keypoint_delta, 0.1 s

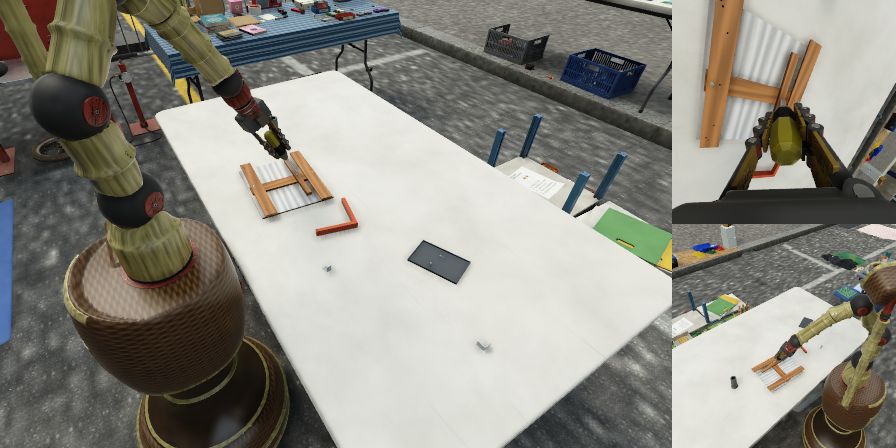R -190 664 1088, 39 89 23, 60 -43 68, 32. Base. Camera 814, 0 68 74, 100 1 0

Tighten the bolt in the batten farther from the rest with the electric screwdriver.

R500496500519487521481515477 B500500500
